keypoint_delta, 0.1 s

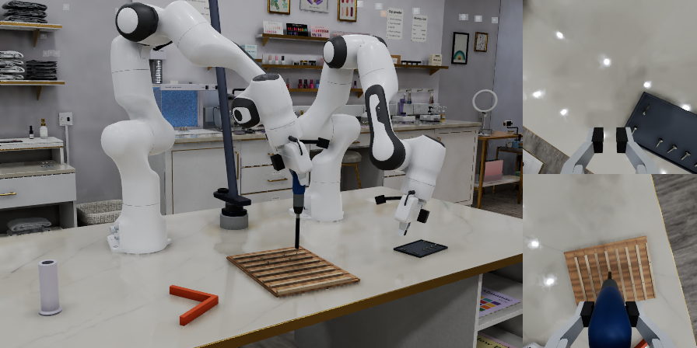R 103 256 1394, 33 94 9, 26 1 -97, 34. L 422 433 1520, -28 96 -6, 45 19 87, 14. Camera 509, 0 17 98, 100 -1 0

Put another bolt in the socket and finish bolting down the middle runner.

R499510499509500467491500532 L524504514536504502530510515
